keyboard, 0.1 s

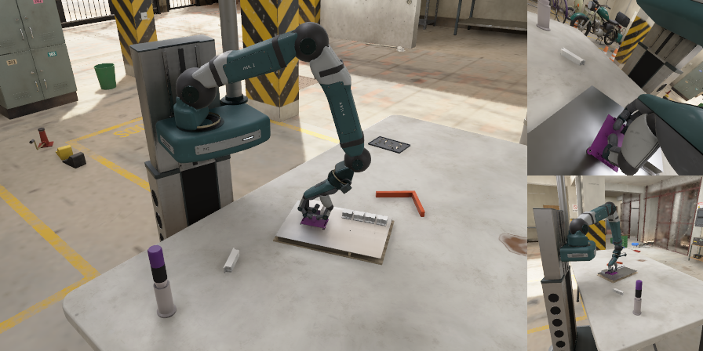R 124 782 1140, -5 99 -16, -92 2 39, 3, tips 18 34 106, 19 60 107, 7 43 74. Base. Camera 815, -2 48 88, 100 4 0

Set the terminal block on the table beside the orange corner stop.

> d1 r4 w4 q1 x1
